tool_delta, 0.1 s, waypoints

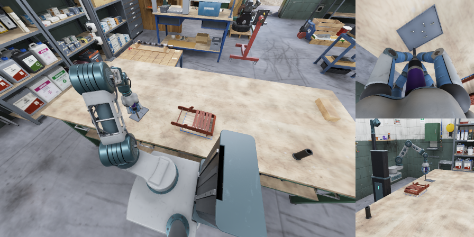R -308 656 555, 1 100 2, 98 -1 -21, 20, tips 0 -20 156, 20 0 156, 0 19 156, -20 0 154. Base. Head -75 54. Camera 778, 0 81 59, 100 0 0

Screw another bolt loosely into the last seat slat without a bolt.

R500500500500500500485t500527483i462489472m501475485r537490472 B500500500 E502499
